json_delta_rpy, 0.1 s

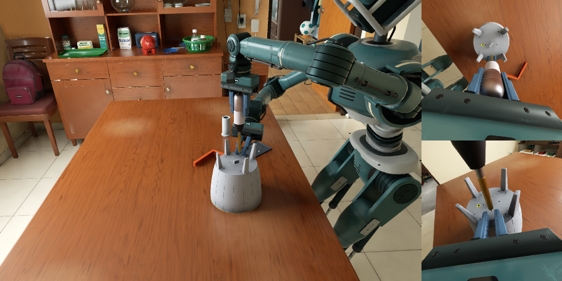R 473 69 156, 35 84 -41, 92 -39 0, 13. L 481 81 317, -1 0 -100, 79 -61 -1, 36. Base. Camera 595 1004 716, -2 -88 -48, -100 3 -3

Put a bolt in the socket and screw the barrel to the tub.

{"right": {"position": {"x": -4.1, "y": -9.5, "z": 3.5}}, "left": {"position": {"x": -0.4, "y": -0.8, "z": 1.3}, "rotation": {"roll": 0.0, "pitch": 0.0, "yaw": -3.5}, "grip": 0.00}}
